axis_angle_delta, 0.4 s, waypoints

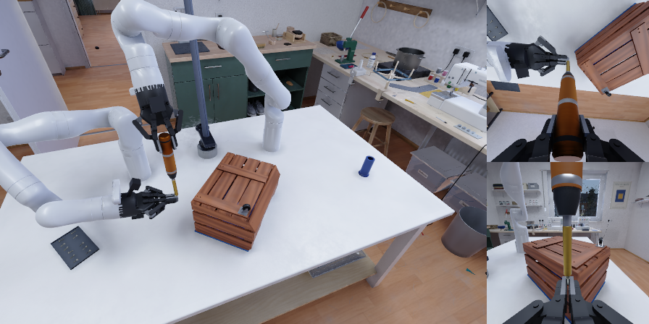R 420 -225 180, 0 99 -16, 100 0 0, 2. L 420 -202 398, 47 6 -88, -14 99 0, 31. Camera 1016 -216 807, -71 29 -64, 36 93 3

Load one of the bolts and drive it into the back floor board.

right position: 0.0 0.0 0.2; rotation: 0.99 0.01 0.11 0.4; gripper: 0.2
left position: -0.1 0.0 -0.6; rotation: 0.84 0.53 -0.08 0.4; gripper: 0.1
